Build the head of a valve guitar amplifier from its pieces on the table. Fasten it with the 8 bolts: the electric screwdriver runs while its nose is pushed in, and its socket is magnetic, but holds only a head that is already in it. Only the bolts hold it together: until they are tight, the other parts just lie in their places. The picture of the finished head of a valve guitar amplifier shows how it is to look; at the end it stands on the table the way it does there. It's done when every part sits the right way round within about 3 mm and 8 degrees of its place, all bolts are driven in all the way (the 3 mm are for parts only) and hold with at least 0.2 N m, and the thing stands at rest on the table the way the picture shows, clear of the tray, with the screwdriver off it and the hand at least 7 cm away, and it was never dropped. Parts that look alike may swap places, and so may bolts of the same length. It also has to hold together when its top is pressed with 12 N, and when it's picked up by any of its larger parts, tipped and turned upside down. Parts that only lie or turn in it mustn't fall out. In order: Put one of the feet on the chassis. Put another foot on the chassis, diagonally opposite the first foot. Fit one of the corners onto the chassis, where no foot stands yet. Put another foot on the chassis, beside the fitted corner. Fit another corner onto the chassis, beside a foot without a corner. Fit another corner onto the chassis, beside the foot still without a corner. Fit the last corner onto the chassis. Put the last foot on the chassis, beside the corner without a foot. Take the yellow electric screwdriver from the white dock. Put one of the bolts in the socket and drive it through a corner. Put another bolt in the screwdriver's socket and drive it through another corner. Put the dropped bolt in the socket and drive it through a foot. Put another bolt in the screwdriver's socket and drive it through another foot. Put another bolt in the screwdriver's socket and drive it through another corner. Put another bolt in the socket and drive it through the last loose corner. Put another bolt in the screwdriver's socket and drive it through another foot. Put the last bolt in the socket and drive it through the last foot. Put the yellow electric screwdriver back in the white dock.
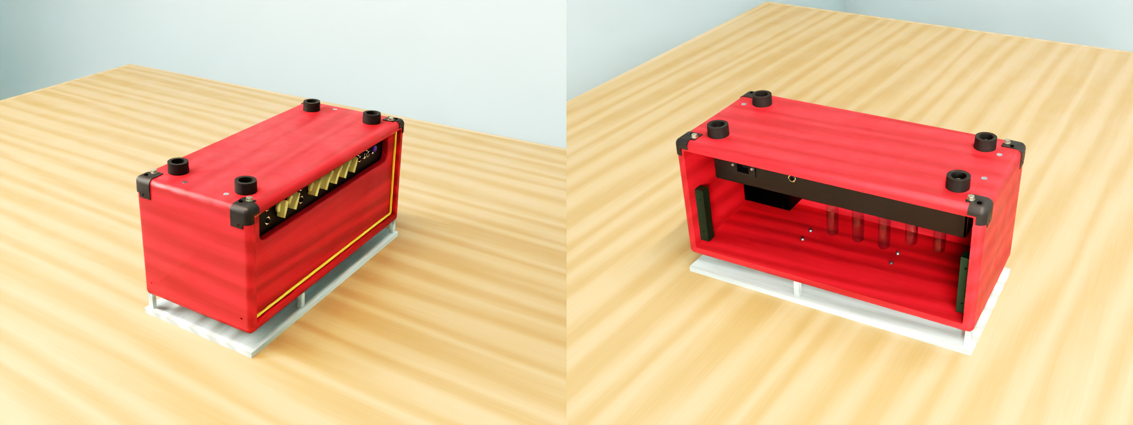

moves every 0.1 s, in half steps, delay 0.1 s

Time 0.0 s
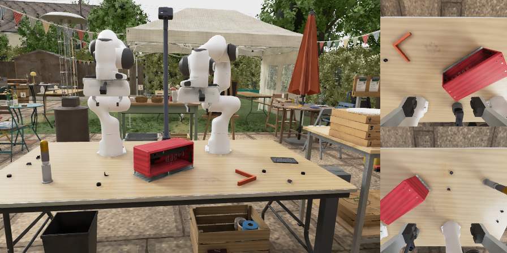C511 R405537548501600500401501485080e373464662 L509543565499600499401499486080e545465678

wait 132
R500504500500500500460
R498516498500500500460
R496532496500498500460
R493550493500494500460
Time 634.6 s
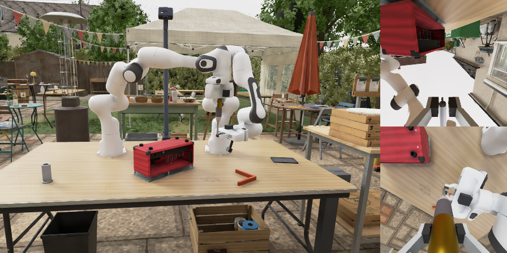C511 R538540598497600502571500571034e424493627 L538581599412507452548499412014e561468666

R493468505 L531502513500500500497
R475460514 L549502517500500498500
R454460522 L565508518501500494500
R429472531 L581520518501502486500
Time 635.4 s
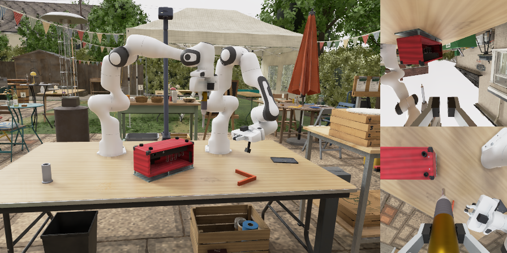C511 R516533608498600502570500571034e404475638 L565588605415525454545493411011e567469667

R405516543 L601536512509506451500
R403514543 L602538510509508451500
R406512541 L602538510509510451500
R412518538 L601540516511512453500
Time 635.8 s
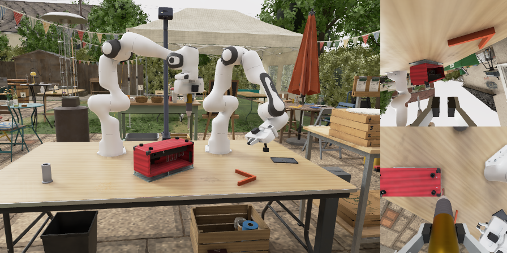C511 R495536617499600502570499571034e389466660 L586596608426555461536483408011e568469668

R427526531 L600536522511512453500
R450532519 L597538531513514453500
R473532509 L594536541513514453500
R488524501 L587534553513514453500
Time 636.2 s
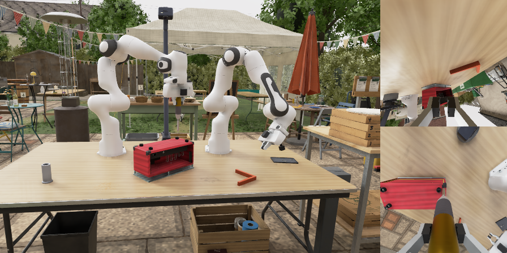C511 R482543623498600502571500571034e379466677 L608603614445579473520482404011e570470666

R496514498500500500500 L583530560515516453500
R500508498 L578526566516516455500
L578524568516516455500
R500500500 L576528566516516459500
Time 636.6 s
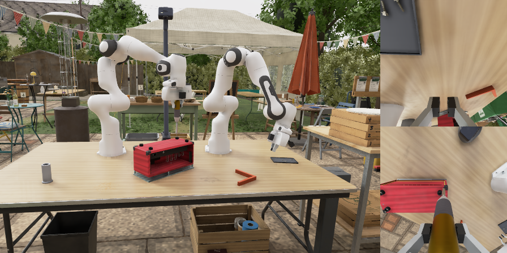C511 R481546622498600502571500571034e379466677 L626609627471595487504487401011e572470665

L573534561515514465500
L567536555512510475500e524524456
L556536546508506483500
L537538532505504488500
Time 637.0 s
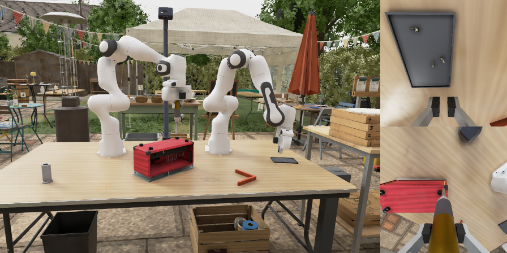C511 R481546622498600502571500571034e379466677 L641616639491600498493497400011e576473660

L520534518
L508524505
L502514500
L500508500
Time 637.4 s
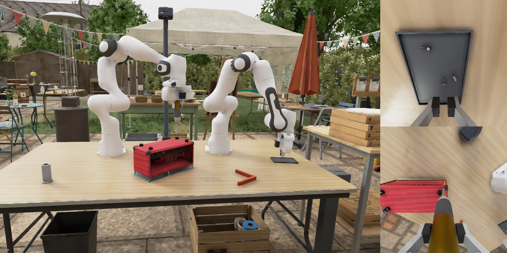C511 R481546622498600502571500571034e379466677 L645622643494600499492499400011e581478654

L502504500
hold
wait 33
R502500500
R506506497
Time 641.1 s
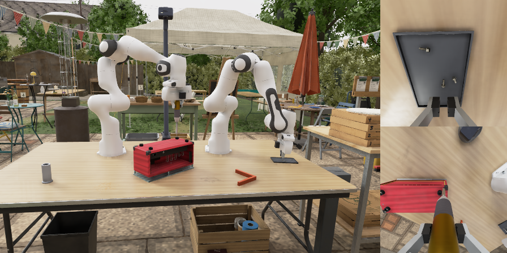C511 R481546622498600502571500571034e379466677 L645622643494600499492499400011e582479653

R509510495
R504510496
R502506500
R502508500
